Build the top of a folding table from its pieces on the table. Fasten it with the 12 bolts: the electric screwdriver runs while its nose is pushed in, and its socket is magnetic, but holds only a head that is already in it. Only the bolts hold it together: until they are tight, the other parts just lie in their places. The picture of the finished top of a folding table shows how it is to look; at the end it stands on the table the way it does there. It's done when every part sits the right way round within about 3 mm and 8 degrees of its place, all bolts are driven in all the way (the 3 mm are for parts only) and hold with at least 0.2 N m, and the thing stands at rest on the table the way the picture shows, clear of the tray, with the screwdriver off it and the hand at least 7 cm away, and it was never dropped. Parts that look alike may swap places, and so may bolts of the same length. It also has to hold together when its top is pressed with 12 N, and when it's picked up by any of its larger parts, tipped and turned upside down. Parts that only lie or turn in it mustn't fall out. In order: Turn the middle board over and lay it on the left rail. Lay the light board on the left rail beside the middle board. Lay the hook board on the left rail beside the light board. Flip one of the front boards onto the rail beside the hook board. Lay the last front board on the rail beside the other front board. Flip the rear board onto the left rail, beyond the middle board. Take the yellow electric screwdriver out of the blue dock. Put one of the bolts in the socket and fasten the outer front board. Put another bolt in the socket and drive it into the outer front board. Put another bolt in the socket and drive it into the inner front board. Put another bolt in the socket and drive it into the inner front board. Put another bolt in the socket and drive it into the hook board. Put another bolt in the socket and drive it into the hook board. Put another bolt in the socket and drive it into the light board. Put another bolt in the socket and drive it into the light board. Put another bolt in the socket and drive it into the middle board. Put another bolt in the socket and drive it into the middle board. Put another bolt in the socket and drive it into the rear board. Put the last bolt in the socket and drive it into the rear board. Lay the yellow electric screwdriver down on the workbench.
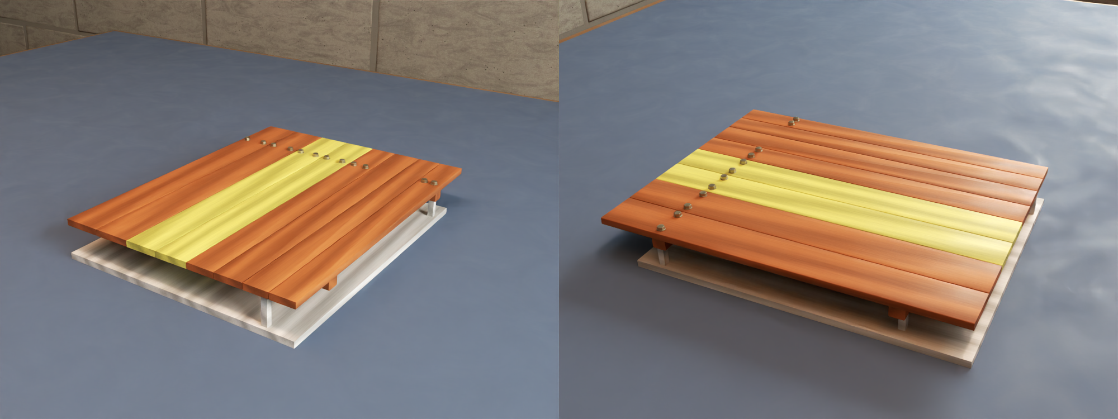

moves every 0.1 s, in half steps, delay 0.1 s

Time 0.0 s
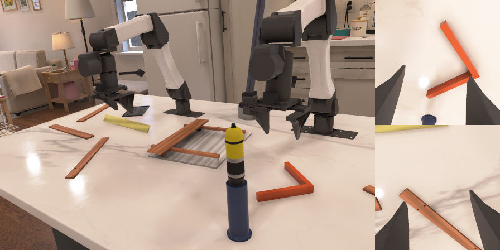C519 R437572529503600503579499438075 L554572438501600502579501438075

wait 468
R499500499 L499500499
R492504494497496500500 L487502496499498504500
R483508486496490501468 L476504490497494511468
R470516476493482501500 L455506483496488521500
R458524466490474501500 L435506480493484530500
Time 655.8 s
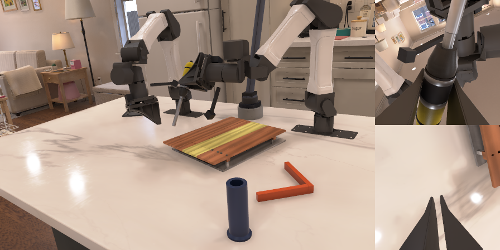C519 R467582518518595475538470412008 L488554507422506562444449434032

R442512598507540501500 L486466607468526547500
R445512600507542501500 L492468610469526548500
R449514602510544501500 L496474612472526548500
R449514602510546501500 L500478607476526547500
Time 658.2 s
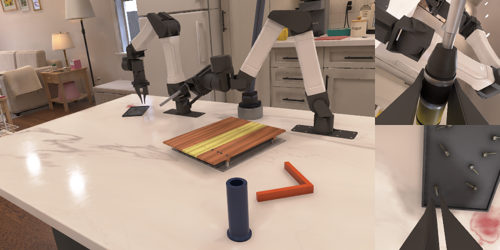C519 R439592627500600493401499484008 L491565555452509587456412485032

R504508501
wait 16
R501506501
R500510500
R503514500
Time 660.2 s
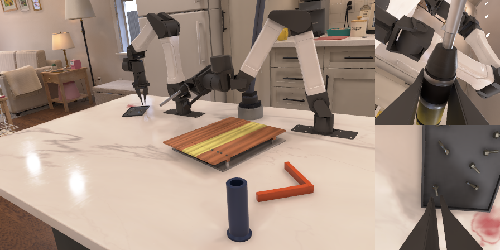C519 R439593627500600493401499484008 L491565555452510587456412485032

R506518500
R506518500
R503516500
R501512501
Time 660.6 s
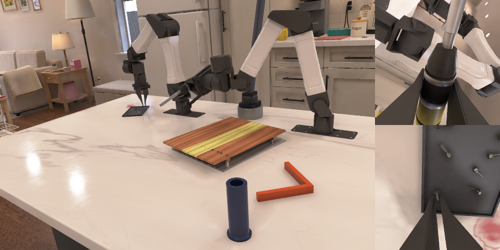C519 R439596627500600493401499485008 L491565555452510587456412485032

hold
hold
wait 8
R501508501
R501512501
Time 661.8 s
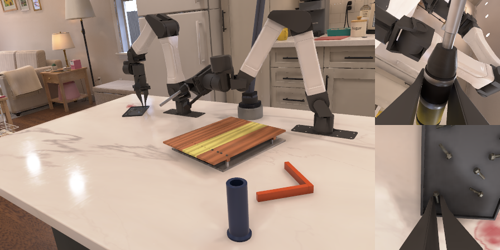C519 R439597627500600493401499485008 L491565555452510587456412485032

hold
R503508500500500500497
R503508500
R504508499500500497497
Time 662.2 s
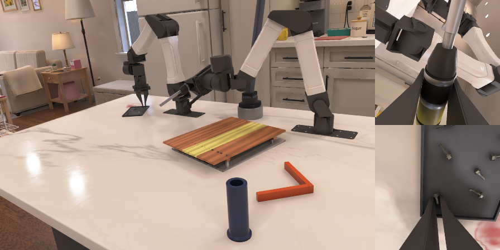C519 R439597627500600493401499485002 L491565555452510587456412485032

hold
hold
R504508501499500499505
hold
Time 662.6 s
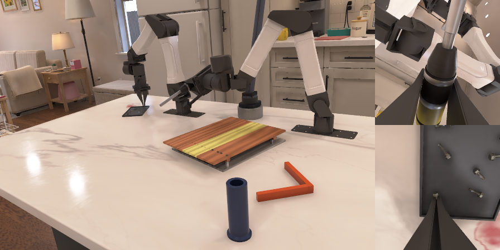C519 R439597627500600493401499485001 L491565555452510587456412485032

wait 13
R503506500
R503502500
R504496501
R503490500501500499500
R499482496500498500500
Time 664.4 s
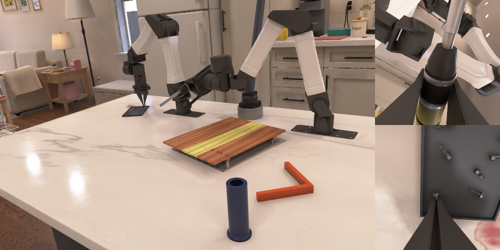C519 R439597627500600492401499485002 L491565555452510587456412485032

R493474493500496503500
R486470480497488506500
R477472460493482507500
R472476438487474507500
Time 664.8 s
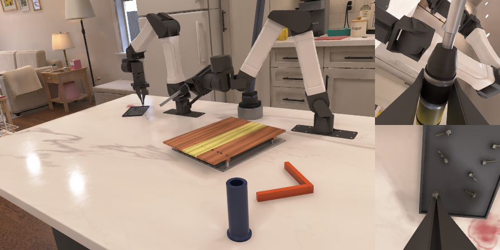C519 R438593624499600491402497480002 L491565555452510587456412485032

R467480419483466509500
R470482405479458510500
R473484397476454510500
R480484390475454509500
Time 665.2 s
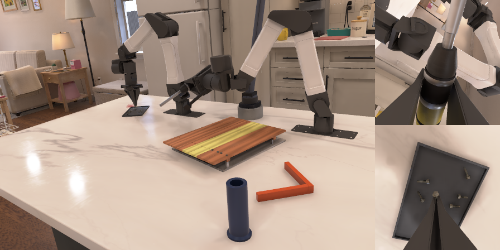C519 R431590608497598478410488458002 L491565555452510587456412485032

R489486387475454506500
R500486384473454504500
R511486387473454501500
R521482388473454501500
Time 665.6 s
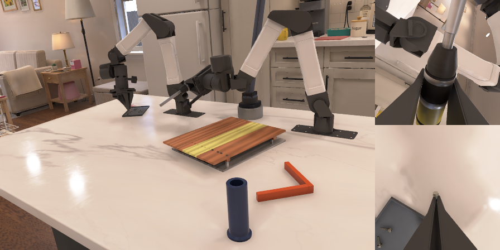C519 R429587586502592461428474435002 L491565555452510587456412485032

R527480388473454501500
R535478391473454499500
R541478394473454496500
R549478400475456494500
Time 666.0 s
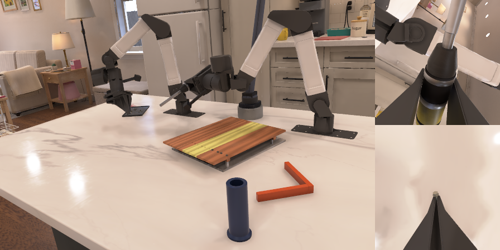C519 R435583564516584448452461422002 L491565555452510587456412485032

R559474401475456494500
R569474411473458493500
R575474422475460492500
R575476436479464490500
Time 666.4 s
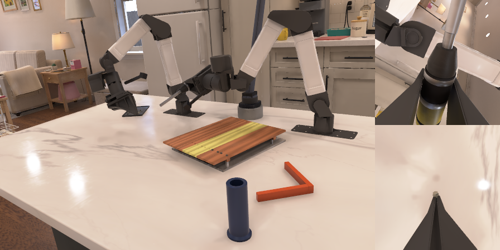C519 R446579545535573441475447419002 L491565555452510587456412485032

R573478452483470492500
R565480469487478493500
R555482484492484494500
R540484494494490497500
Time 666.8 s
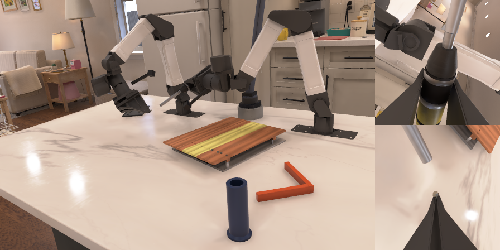C519 R460575537549565442487440421002 L491565555452510587456412485032

R527488501496496499500
R516492501
hold
R504496501
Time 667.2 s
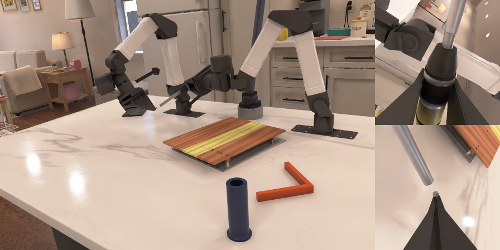C519 R464573536551563442489438422002 L491565555452510587456412485032

R504496501
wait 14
R506496503
R510496504500500500500
R513494504
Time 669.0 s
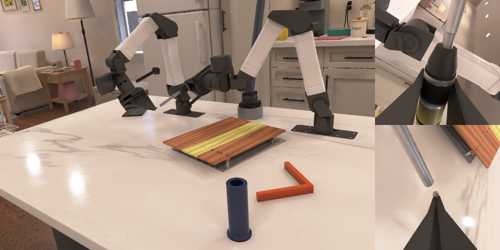C519 R464573537551563442489438422002 L491565555452510587456412485032

R513494504
hold
R507496501
hold
